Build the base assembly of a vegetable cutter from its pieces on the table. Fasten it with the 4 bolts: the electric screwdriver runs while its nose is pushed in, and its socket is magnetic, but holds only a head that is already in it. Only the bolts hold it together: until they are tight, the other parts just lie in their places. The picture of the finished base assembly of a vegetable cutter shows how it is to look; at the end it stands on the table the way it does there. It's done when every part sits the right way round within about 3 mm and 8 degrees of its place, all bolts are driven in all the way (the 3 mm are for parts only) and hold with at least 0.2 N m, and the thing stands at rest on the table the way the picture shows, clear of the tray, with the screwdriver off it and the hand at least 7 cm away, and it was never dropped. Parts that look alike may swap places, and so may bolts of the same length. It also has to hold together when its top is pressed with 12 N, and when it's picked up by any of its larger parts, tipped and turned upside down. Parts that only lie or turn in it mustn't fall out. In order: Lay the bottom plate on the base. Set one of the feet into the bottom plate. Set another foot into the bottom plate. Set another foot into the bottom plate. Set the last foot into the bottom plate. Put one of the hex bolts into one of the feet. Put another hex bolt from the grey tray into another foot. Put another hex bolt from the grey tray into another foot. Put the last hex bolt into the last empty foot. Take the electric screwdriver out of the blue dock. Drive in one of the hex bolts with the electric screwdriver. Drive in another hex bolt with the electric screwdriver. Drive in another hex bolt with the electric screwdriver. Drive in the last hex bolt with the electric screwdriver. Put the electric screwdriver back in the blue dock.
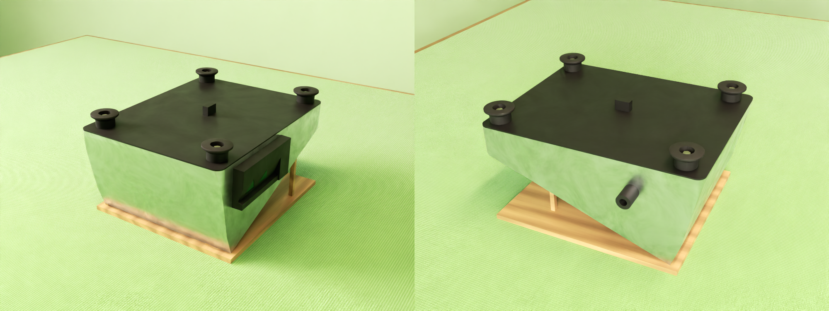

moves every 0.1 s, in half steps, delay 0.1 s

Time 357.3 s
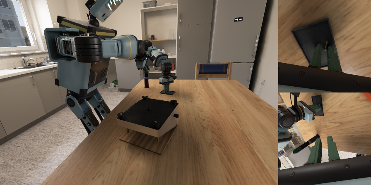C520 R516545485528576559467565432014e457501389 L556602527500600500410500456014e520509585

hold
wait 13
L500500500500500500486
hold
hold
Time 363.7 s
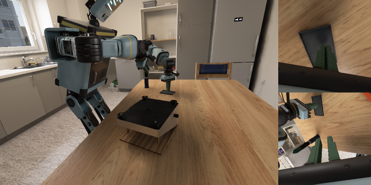C520 R516545485528576559467565432014e457501389 L558594525498600496416497446003e521506585

L485468488490466508500
L483468487490466508500
L483470487491466510500
L481470483491466511500
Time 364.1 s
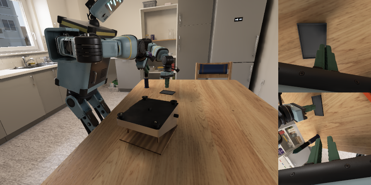C520 R516545485528576559467565432014e457501389 L555587522495599489433488427003e520503589

L481470483493464511500e499482511
L480470484493464511500
L479472482493466511500
L479472482494468513500
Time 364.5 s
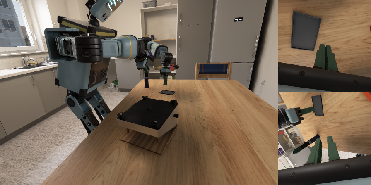C520 R516545485528576559467565432014e457501389 L551581519491598482452480414003e520500591

L481470481494466513500
L480472484492466513500
L477472483492468513500
L477472483494468515500e499486509
